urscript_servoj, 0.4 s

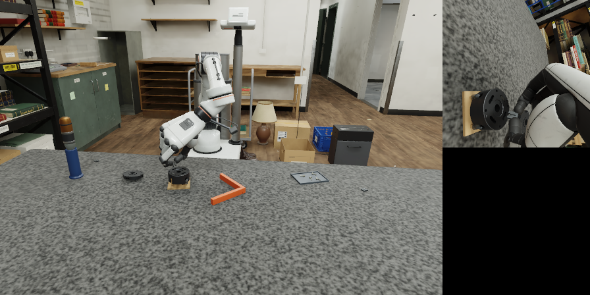R joints -14 22 83 -74 84 29, 684 -23 68, -23 -42 -88, 84 -54 4, 0, tips 25 51 154, 26 80 156, 9 64 89, -14 61 79, -31 60 72. Torso joints 233. Base. Camera 1567 256 487, -92 -11 -36, -12 99 1
servoj([-0.2484, 0.3909, 1.4511, -1.2934, 1.4703, 0.5031])
rq_move(255)
set_thumb([0.025, 0.051, 0.154])
set_index([0.026, 0.080, 0.156])
set_middle([0.009, 0.064, 0.089])
set_ring([-0.014, 0.061, 0.079])
set_little([-0.031, 0.060, 0.072])
set_torso([0.233])
set_base([0.000, 0.000, 0.0000])

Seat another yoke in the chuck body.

servoj([-0.2699, 0.4203, 1.4482, -1.3704, 1.5163, 0.5033])
set_thumb([0.028, 0.065, 0.148])
set_index([0.029, 0.067, 0.149])
set_little([-0.030, 0.059, 0.072])
set_base([0.000, 0.000, -0.0001])
